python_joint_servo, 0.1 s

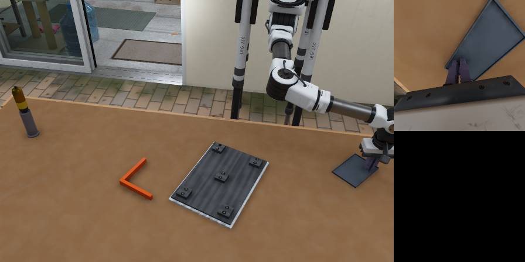R joints 5 81 -96 88 -94 85 77, 651 350 776, -9 -1 -100, 9 -100 0, 6. Torso joints 623. Base. Camera 1622 -109 1671, -76 -13 -64, -17 98 1
arm.servo_j([0.094, 1.415, -1.681, 1.533, -1.633, 1.475, 1.353])
arm.gripper.move(0.006)
torso.move(0.623)
base.move(0.000, 0.000, 0.000)

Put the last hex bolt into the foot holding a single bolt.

arm.servo_j([0.094, 1.420, -1.677, 1.535, -1.628, 1.480, 1.353])
arm.gripper.move(0.000)
